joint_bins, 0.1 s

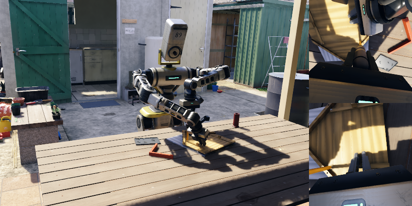R joints 82 15 -106 57 -50 65 -87, 504 -3 35, -24 52 -82, 91 42 0, 11. L joints 102 3 -102 83 -76 80 78, 422 -55 155, 0 0 -100, 0 -100 0, 32. Torso joints 352. Base. Camera 1786 -891 666, -88 40 -25, 41 91 3

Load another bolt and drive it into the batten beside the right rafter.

128 128 128 128 128 128 128 25 128 128 128 128 128 128 128 51 128 128 128 128
